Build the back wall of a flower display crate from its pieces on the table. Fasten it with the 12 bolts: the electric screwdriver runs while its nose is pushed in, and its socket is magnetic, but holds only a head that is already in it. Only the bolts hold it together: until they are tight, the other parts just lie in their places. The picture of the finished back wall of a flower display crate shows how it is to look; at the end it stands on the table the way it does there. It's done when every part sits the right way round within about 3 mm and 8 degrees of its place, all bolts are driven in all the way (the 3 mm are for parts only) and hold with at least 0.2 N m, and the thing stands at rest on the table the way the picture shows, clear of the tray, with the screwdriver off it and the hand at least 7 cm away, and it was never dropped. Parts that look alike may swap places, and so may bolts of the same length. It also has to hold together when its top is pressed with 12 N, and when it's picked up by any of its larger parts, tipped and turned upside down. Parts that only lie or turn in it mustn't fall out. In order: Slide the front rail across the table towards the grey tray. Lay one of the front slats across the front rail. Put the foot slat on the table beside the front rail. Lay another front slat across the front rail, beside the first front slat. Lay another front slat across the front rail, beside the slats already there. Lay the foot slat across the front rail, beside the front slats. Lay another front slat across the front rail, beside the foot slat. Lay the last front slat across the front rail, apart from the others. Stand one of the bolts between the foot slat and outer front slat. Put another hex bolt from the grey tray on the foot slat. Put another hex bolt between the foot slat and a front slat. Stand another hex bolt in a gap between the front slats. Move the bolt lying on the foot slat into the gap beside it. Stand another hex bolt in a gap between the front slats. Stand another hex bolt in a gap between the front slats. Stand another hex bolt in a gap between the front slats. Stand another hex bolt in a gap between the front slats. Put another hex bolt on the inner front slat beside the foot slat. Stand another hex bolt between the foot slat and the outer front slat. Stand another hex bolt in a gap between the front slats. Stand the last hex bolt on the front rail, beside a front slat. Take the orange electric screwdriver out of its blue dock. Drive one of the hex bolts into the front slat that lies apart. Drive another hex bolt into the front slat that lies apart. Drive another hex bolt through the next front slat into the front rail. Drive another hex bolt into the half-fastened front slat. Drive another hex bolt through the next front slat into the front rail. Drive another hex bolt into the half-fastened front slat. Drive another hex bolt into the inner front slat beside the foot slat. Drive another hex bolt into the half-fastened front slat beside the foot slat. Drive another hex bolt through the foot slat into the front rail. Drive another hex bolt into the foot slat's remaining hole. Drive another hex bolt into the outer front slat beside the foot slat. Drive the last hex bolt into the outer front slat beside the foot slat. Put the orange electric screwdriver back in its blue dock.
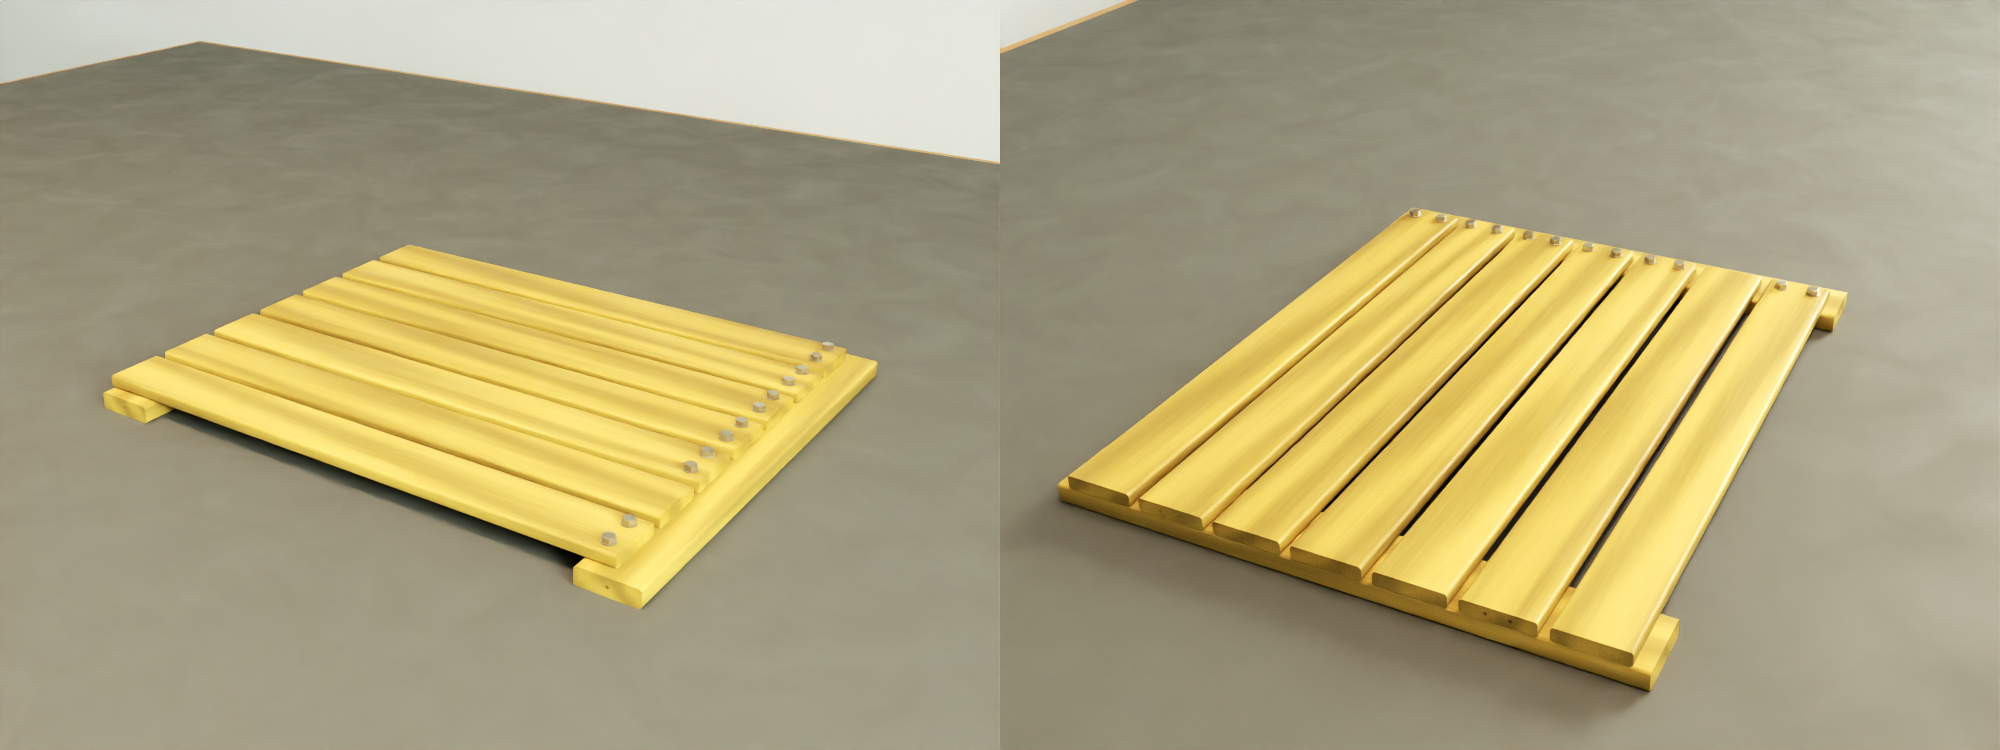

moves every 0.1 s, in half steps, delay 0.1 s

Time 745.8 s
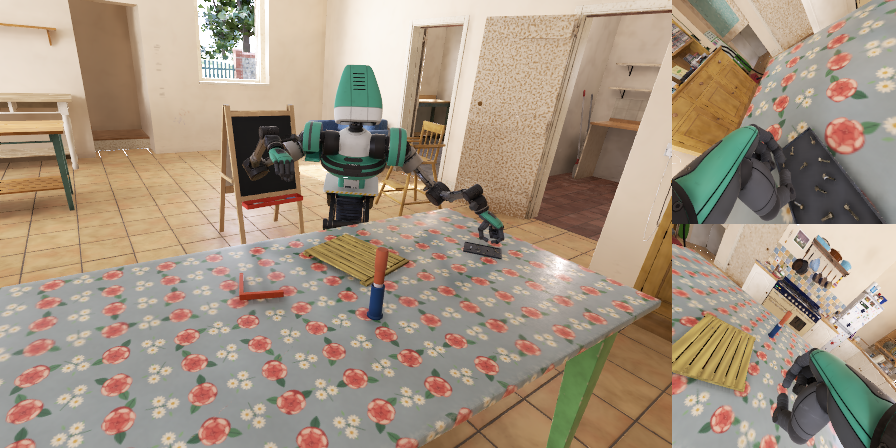C522 R458598595513597479551475417002t518535606i518559608m506544574r490540566l479539559e409609684 L665652601500600499409500542002t518466606i518441608m506457574r490460566l479461560e632630693

L492518491478506511500
L492522489478506511500
L494522491482504510500
L497520495487502507500e493512516
L500520498
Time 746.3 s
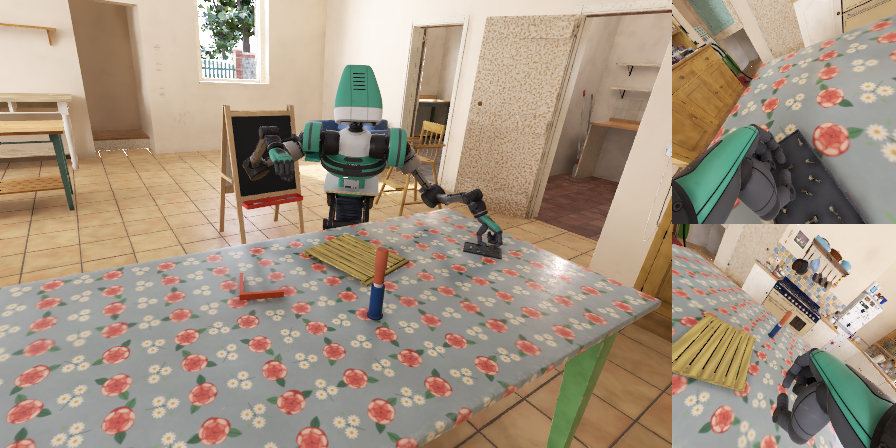C522 R458598595513597479551475417002t518535606i518559608m506544574r490540566l479539559e409609684 L663657598490598482411500546002t518466606i518441608m506457574r490460566l479461560e628635698

L502516500498500500500
L500510500
L500506502
hold
L500500500
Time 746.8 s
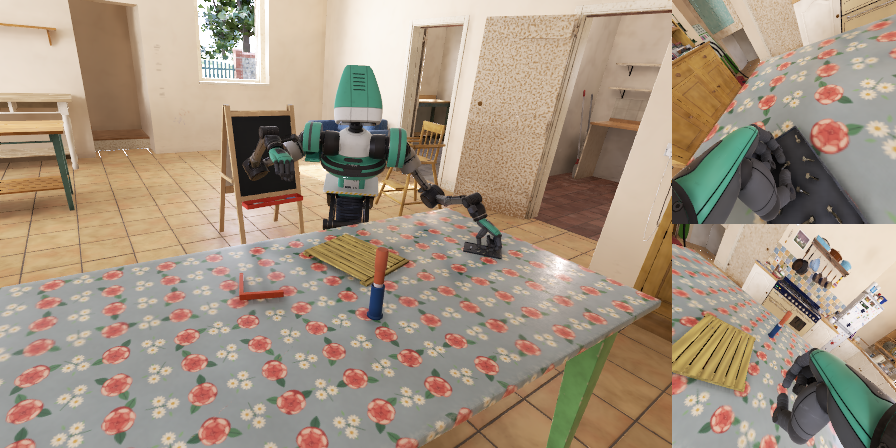C522 R458598595513597479551475417002t518535606i518559608m506544574r490540566l479539559e409609684 L663661598490598481411500546002t518466606i518441608m506457574r490460566l479461560e627636699

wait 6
L500502500
Lt500499500i500502499
hold
Lt500496498i500504498m500500498r500500498l500500498
Lt501494497i501505497m500500497r500500497l501500497
L500500500t500496498i500504498m500500497r500500497
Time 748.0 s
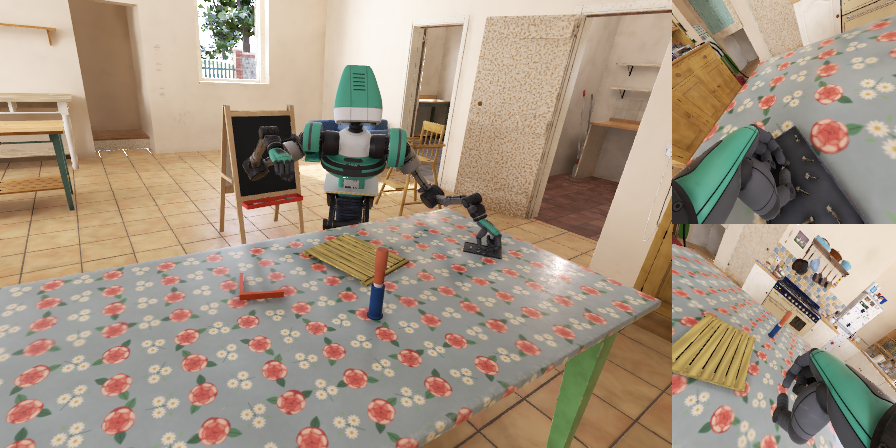C522 R458598595513597479550475417002t518535606i518559608m506544574r490540566l479539559e409609684 L663661598490598481411500546000t518464606i519443607m506457574r490460566l479461559e627636699

Lt500497499i500503499m500500497r500500497l501499497
Lt500498500i500502500m500500497r500500497
L500500500m500500497l500500498
L500502500t500497499i500503499m500500497r500500497l500500498
Lt500498499i500503499m500500497l500500498
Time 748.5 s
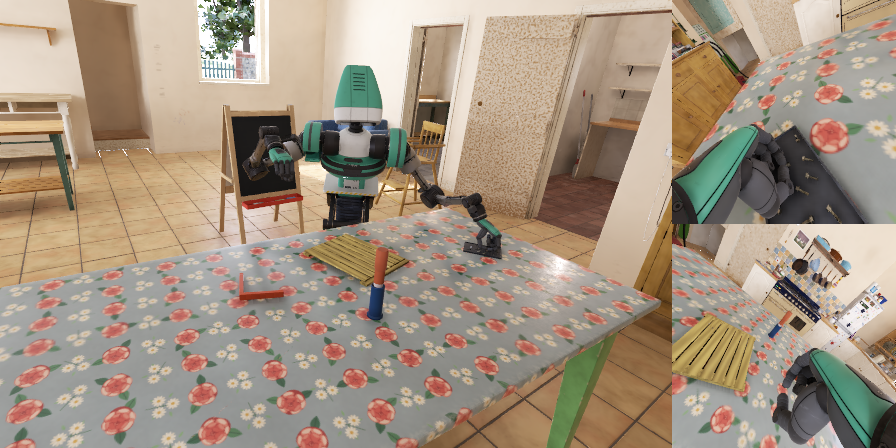C522 R458598595513597479551475417002t518535606i518559608m506544574r490540566l479539559e409609684 L663661598490598481411500546000t518460604i519446606m507457568r490460561l479460555e627636699

L500502500t500499500i500502500m500500497r500499497l500499498
Li500501500m500499498
Lr500498499l500499500
Lt500497499i500503499m500499500
Lt500496498m500499500l500499500
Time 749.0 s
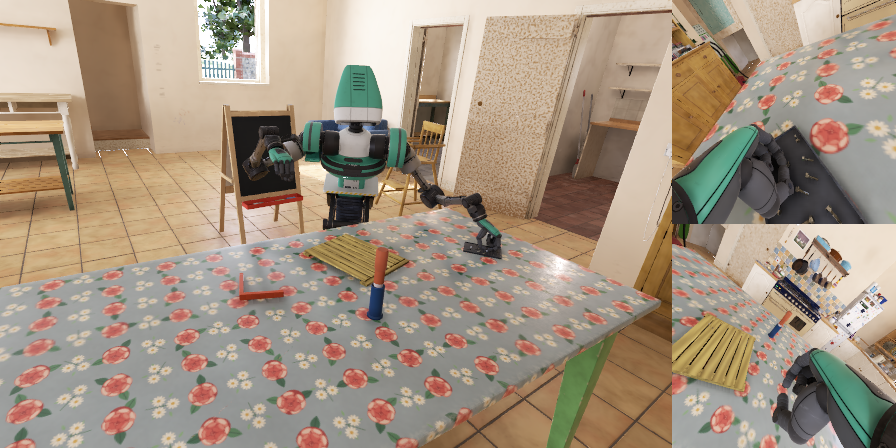C522 R458598595513597479551475417002t518535606i518559608m506544574r490540566l479539559e409609684 L663661598490598481411500546000t518460605i519447606m507456565r490459558l479460552e627636699

Li501504498m500499499r500499499l500499499
hold
Lm500500499r499499498l500500499
Lt500496498m500500499
hold
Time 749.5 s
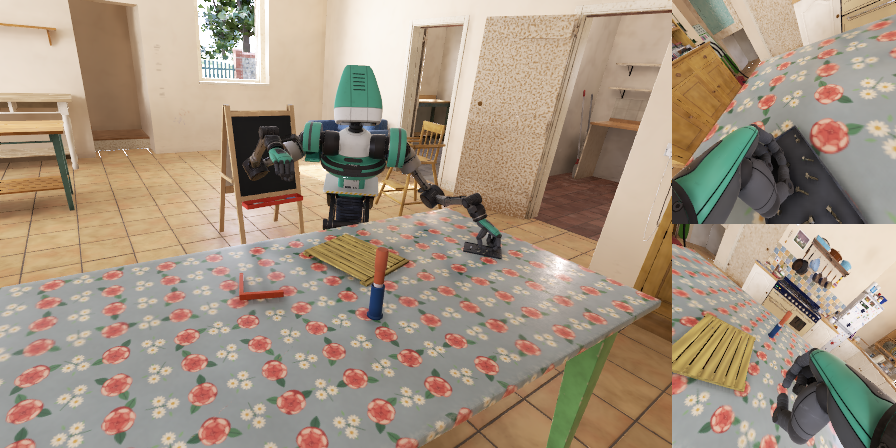C522 R458598595513597479551475417002t518535606i518559608m506544574r490540566l479539559e409609684 L663661598490598481411500546000t518460605i519447606m507455564r490457557l478458552e627636699

hold
Le454530477
hold
hold
hold
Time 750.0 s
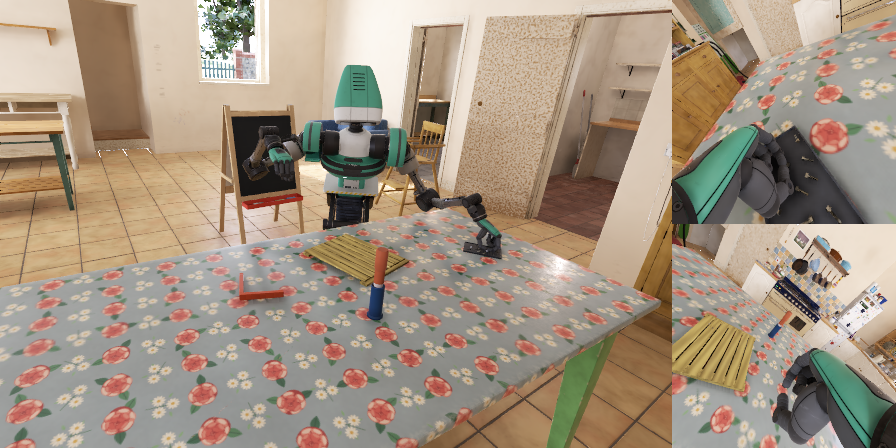C522 R457598595513597479550475417002t518535606i518559608m506544574r490540566l479539559e409609684 L663661598490598481411500546000t518460605i520447606m507455563r489457556l478459551e621640696

hold
hold
hold
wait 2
L500500500
L500498500
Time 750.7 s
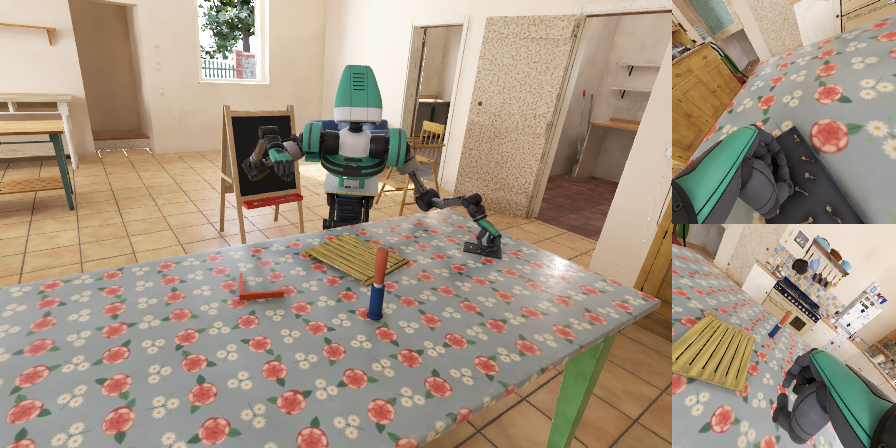C522 R458598595513597479550475417002t518535606i518559608m506544574r490540566l479539559e409609684 L663661598490598481411500546000t518460605i520447606m507455563r489457556l478459551e621640696

L500492500
L498482498
L493474497
L487472497t501496498
L478470492
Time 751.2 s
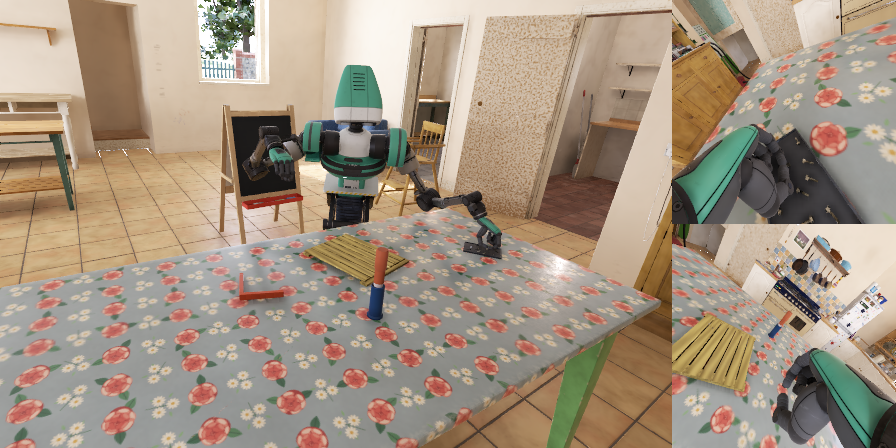C522 R458598595513597479551475417002t518535606i518559608m506544574r490540566l479539559e409609684 L662658598490598481411500546000t518460605i520447606m507455563r489457556l478459551e622640696

L471470490
L463474489500502500500
L457476489500504500500
L452482488500510502500
L454488485498514502500
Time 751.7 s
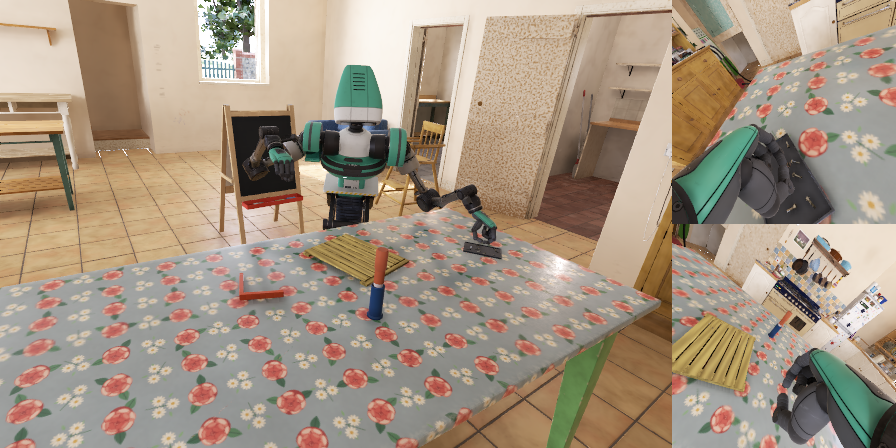C522 R458598595513597479551475417002t518535606i518559608m506544574r490540566l479539559e409609684 L654651595490598481412500547000t518460605i520447606m507455563r489457556l478459551e621639692

L452496486499518504500
L450498486499524504500
L450500484501526504500
L452500484501526504500
L452500484499526504500
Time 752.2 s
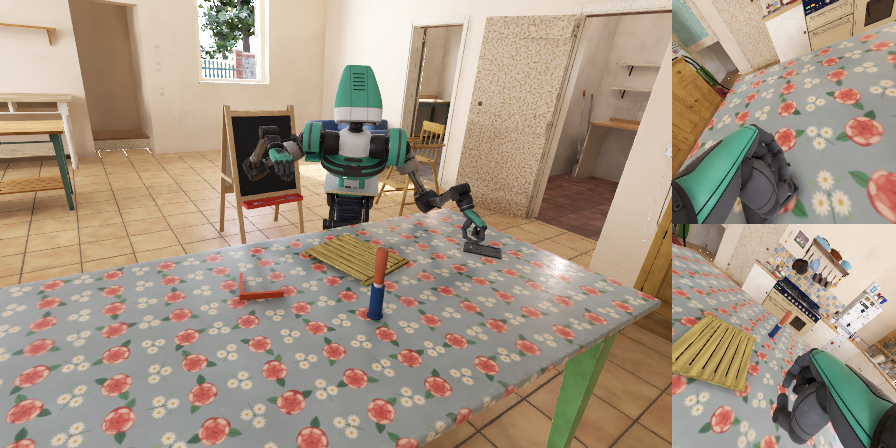C522 R458598595513597479551475417002t518535606i518559608m506544574r490540566l479539559e409609684 L641649591484597483422498563000t518460605i520447606m507455563r489457556l478459551e619640691

L452502484498526502500
L452502484498526502500
L452502486499526504500
L450502484499526504500
L451500482499526504500t501496499
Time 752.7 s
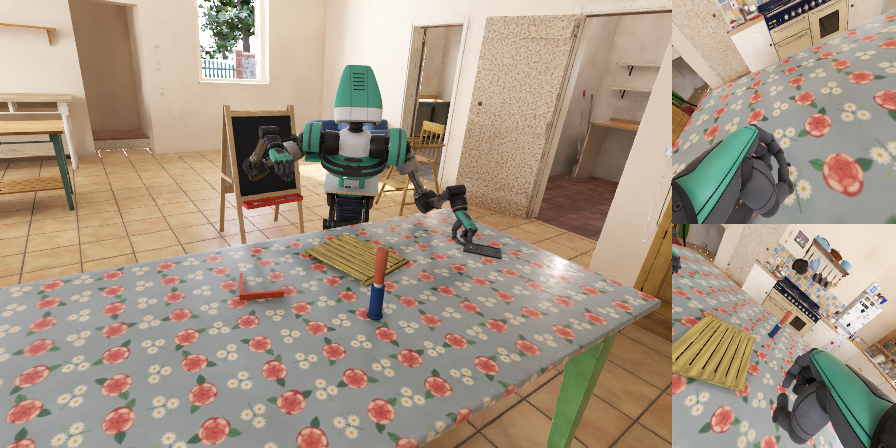C522 R458598595513597479551475417002t518535606i518559608m506544574r490540566l479539559e409609684 L627650587478597487440496580000t518460605i520447606m507455563r489457556l478459551e618640689

L452502484499526504500
L454502485499526504500
L454502483499526504500t501496498
L451500482499526504500
L449502482499526504500
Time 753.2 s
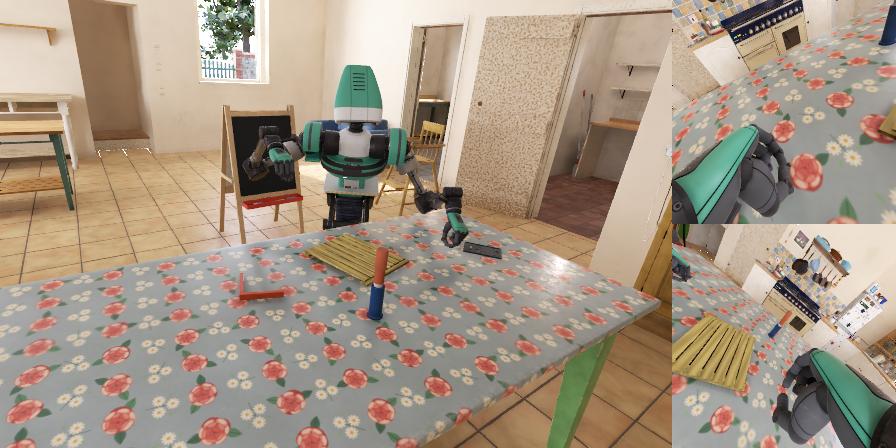C522 R458598595513597479551475417002t518535606i518559608m506544574r490540566l479539559e409609684 L614651582472596493461495592000t518459605i519447607m507455563r489457556l478459551e617640685

L452502484498526502500
L452502486498526502500
L450502484499526504500
L451502482499526504500
L451500482499526504500
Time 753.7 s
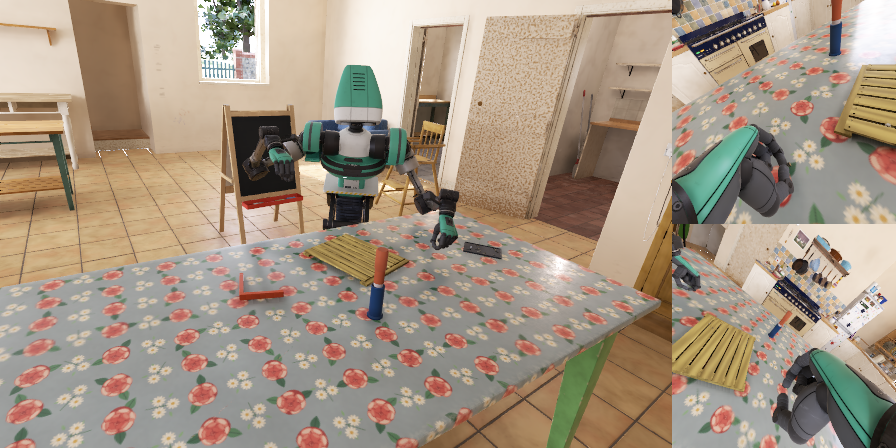C522 R458598595513597479551475417002t518535606i518559608m506544574r490540566l479539559e409609684 L600651578468595500484495599000t518459605i519447607m507455563r489457556l478459551e615639679

L450502484499526504500
L448502484499526504500
L449502482499526504500
L451502482498526502500
L451502482498524502500
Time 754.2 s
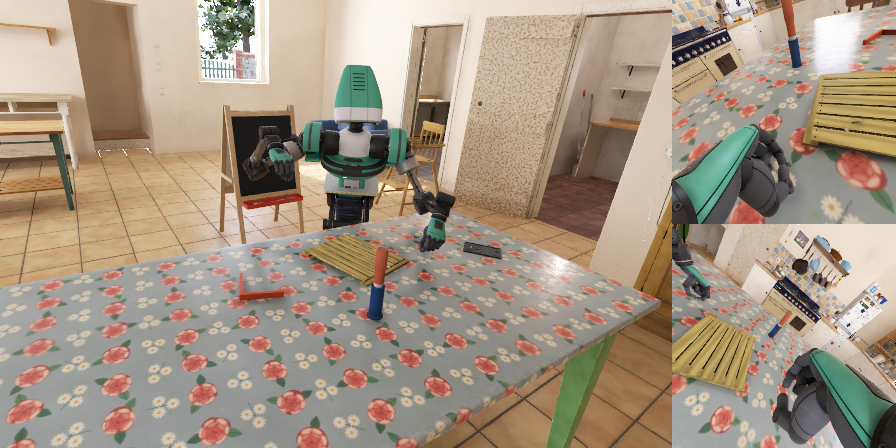C522 R458598595513597479551475417002t518535606i518559608m506544574r490540566l479539559e409609684 L587652573466594508509495599000t518459605i519447607m507455563r489457556l478459551e611636672

L452500484499524504500
L452500484499526504500
L452500484499526504500
L452500484498526502500
L452500484498526502500
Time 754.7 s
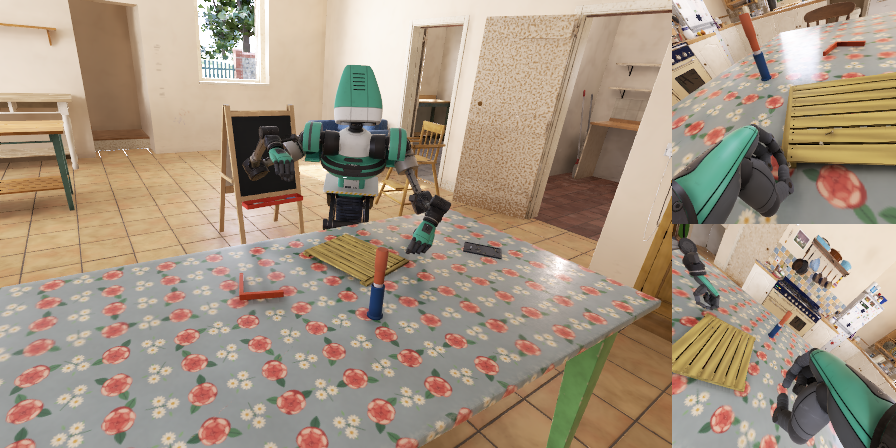C522 R458598595513597479550475417002t518535606i518559608m506544574r490540566l479539559e409609684 L574653569466593515533497594000t518459605i519447607m507455563r489457556l478459551e606633663

L452500484499524504500
L448502484499526504500
L449502482498526502500
L451500482498524502500
L456500485501522504500
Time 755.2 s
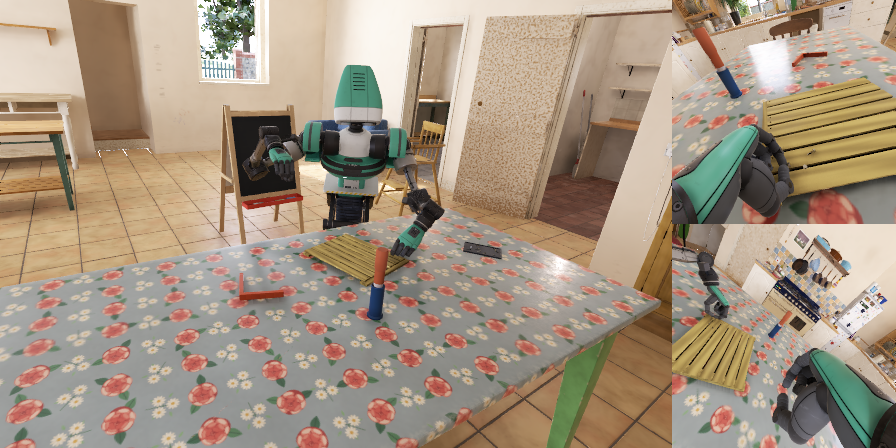C522 R458598595513597479551475417002t518535606i518559608m506544574r490540566l479539559e409609684 L561653565467592522553498585000t518459605i519447607m507455563r489457556l478459551e598627653

L463500487500520502500
L474500491498514502500
L482500494498508502500
hold
L498498498
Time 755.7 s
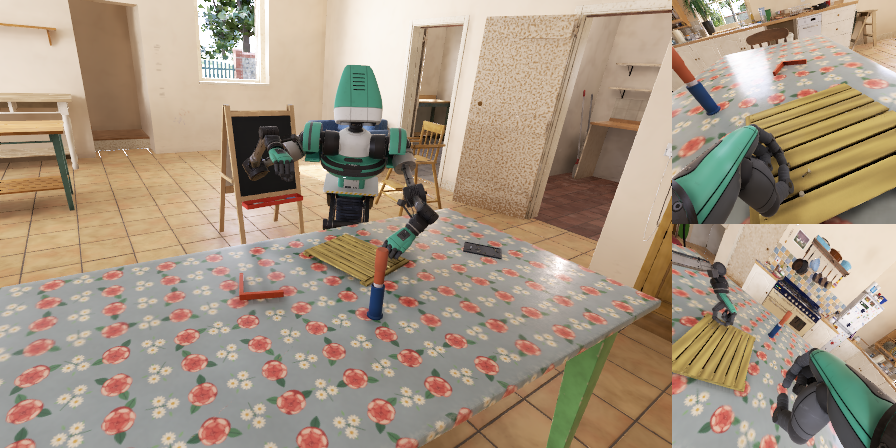C522 R458598595513597479551475417002t518535606i518559608m506544574r490540566l479539559e409609684 L551654562469591528567500574000t518459605i519447607m507455563r489457556l478459551e591619646

hold
hold
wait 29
L498500502
L497502505
L494506509500502498500
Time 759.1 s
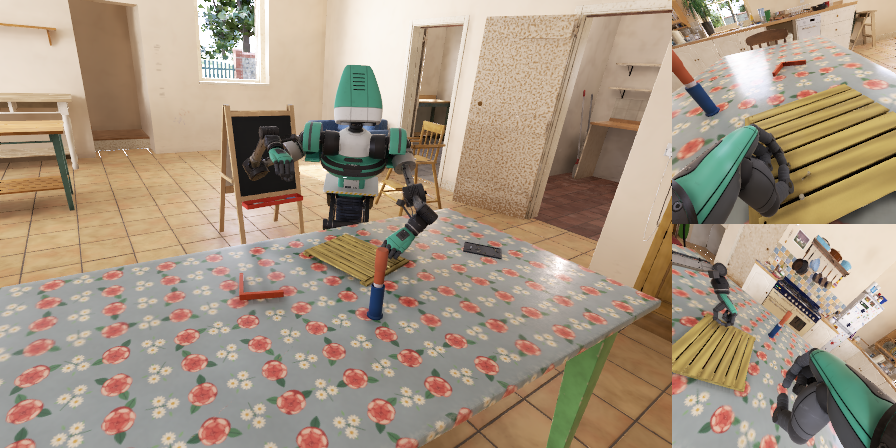C522 R458598595513597479551475417002t518535606i518559608m506544574r490540566l479539559e409609684 L551654562469591528567500574000t518459605i519447607m507455563r489457556l478459551e591619646

L489510515
L487512517
L490514512
L495512507
L498508502
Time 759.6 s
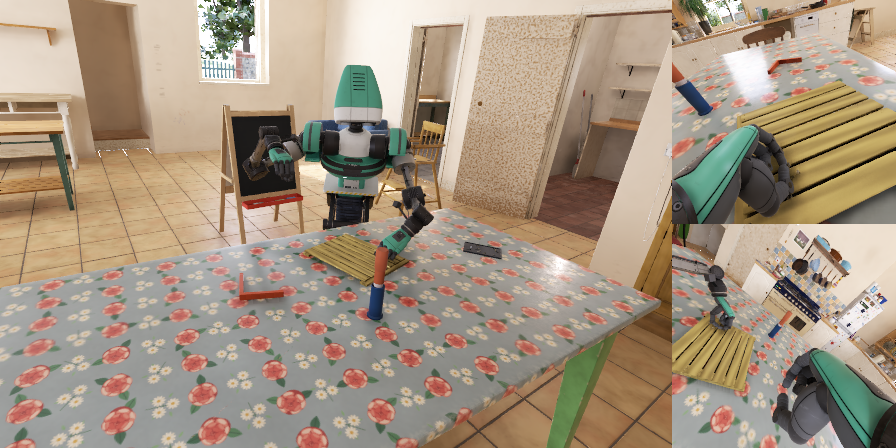C522 R458598595513597479551475417002t518535606i518559608m506544574r490540566l479539559e409609684 L548657565471591528568500573000t518459605i519447607m507455563r489457556l478459551e591623649

L500504500498500500500t500498499i500503499
Lt500499500i500501500
Lt500501500i500499500
Lt500502500i500498500
Li500498500
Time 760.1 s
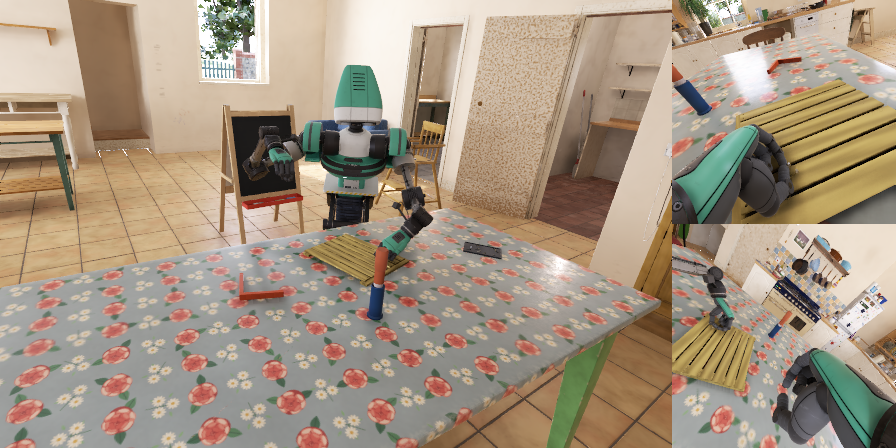C522 R458598595513597479551475417002t518535606i518559608m506544574r490540566l479539559e409609684 L548658565470592527568500573000t518460605i519446607m507455563r489457556l478459551e591624649

Lt500502500i500498500m500501503r500501503l500501502
Lt500504500i499495500m500501506r501502506l501502504
Lt500504501r500501504l500501503
Li499497501m500500506r500501505l500501505
Lm500500505r500501505l500501504
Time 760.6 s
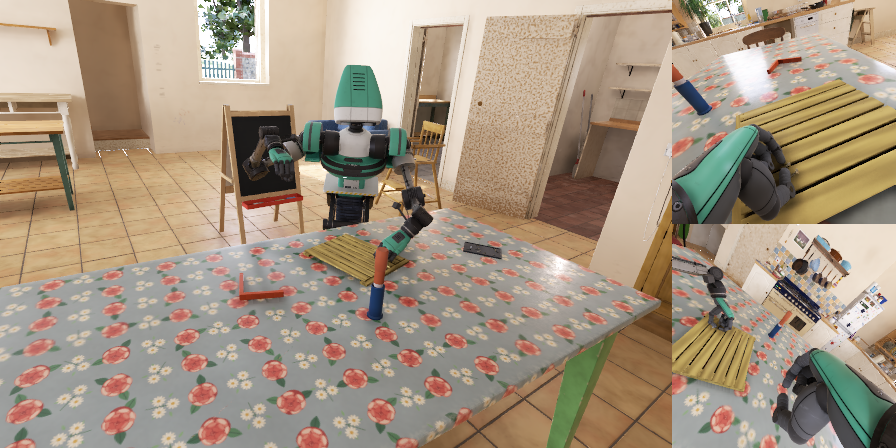C522 R458598595513597479551475417002t518535606i518559608m506544574r490540566l479539559e409609684 L548658565470592527568500573001t518464606i518441607m507456569r490458561l478460555e591624650

Lt499502501m500500502
Lm499500502
hold
Lm500500501
hold
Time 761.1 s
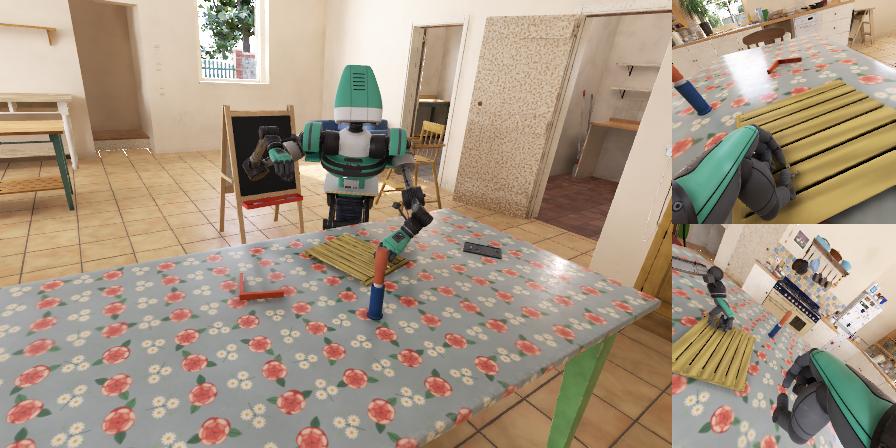C522 R458598595513597479551475417002t518535606i518559608m506544574r490540566l479539559e409609684 L548657565470592527568500573002t518466606i518440608m506456573r490459565l479461558e591624649

Lt499501500
Li500499500
hold
Lt500501501
hold
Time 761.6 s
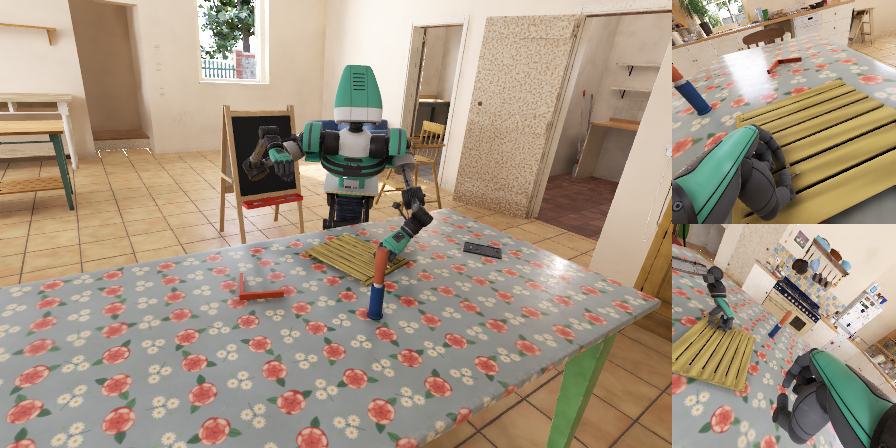C522 R458598595513597479551475417002t518535606i518559608m506544574r490540566l479539559e409609684 L548657565470592527568500573003t517466606i518440608m507456573r490459565l479461558e591624649

hold
hold
hold
hold
Li500501500
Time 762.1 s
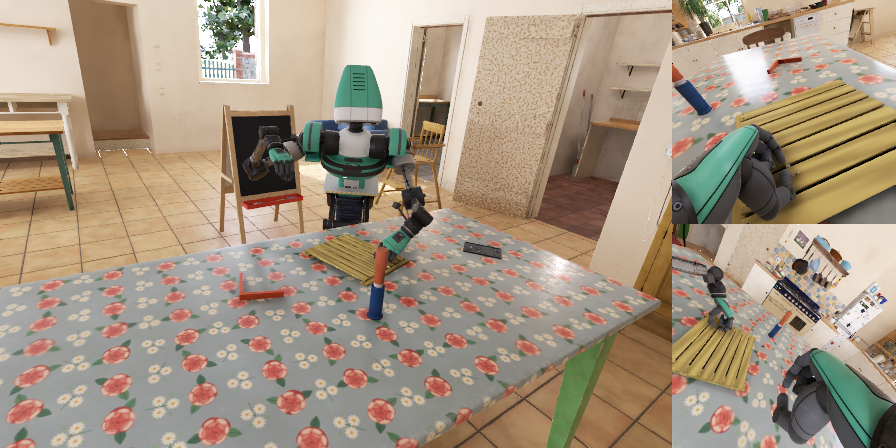C522 R458598595513597479551475417002t518535606i518559608m506544574r490540566l479539559e409609684 L548657565470592527568500573003t517466606i518439608m507456573r490459565l479461558e591624649

hold
hold
hold
hold
hold
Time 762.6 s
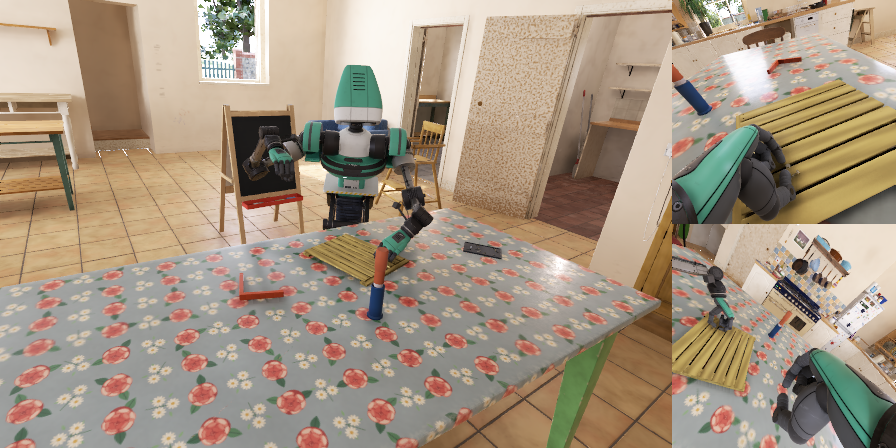C522 R458598595513597479551475417002t518535606i518559608m506544574r490540566l479539559e409609684 L548657565470592527568500573003t517466606i518440608m507456573r490459565l479461558e591624649

hold
hold
hold
Lt500502501
hold
